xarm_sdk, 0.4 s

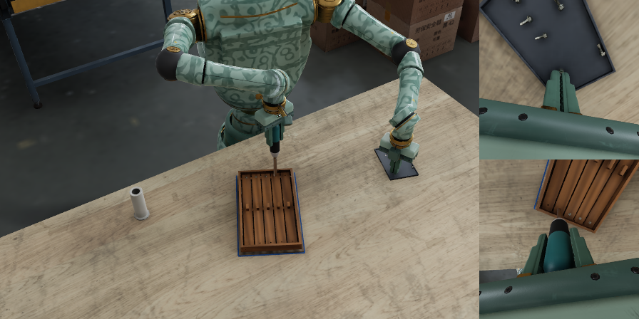R 496 -57 182, 1 0 -100, 40 -92 0, 31. L 573 321 15, -1 -1 -100, 76 65 -1, 2. Base. Camera 1769 -415 1374, -71 14 -69, 24 97 -5
right.set_servo_cartesian([495.7, -57.0, 182.1, -179.9, -0.5, 23.3])
right.set_gripper_position(242)
left.set_servo_cartesian([573.1, 320.8, 15.1, -179.3, 0.3, 130.7])
left.set_gripper_position(14)
base.move(0.0, 0.0, 0.0)

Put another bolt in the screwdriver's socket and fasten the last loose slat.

right.set_servo_cartesian([495.6, -57.0, 178.3, -179.7, -0.2, 23.4])
right.set_gripper_position(0)
left.set_servo_cartesian([573.5, 320.8, 14.5, -179.3, 0.3, 130.7])
left.set_gripper_position(22)
